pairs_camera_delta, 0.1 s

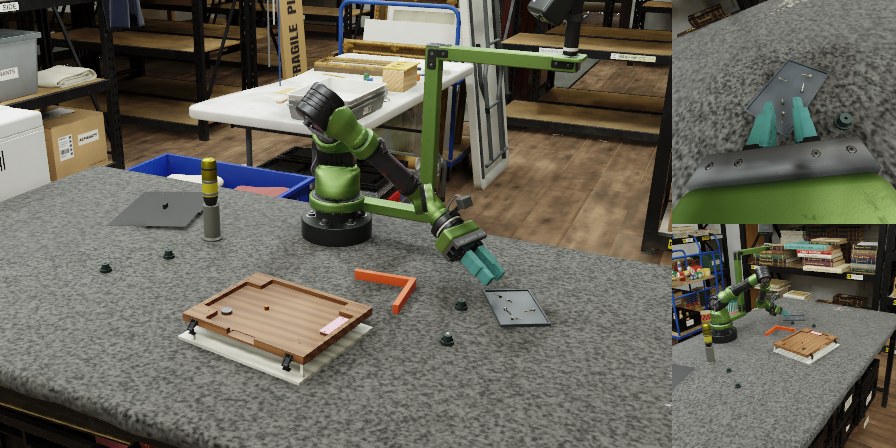R 313 102 1613, 59 71 -39, -72 24 -65, 26. Camera 731, 1 -93 -36

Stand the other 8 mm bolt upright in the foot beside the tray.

position x=+3 y=+3 z=-2 rotation rx=+0.0 ry=+0.2 rz=-0.5 grip=-13
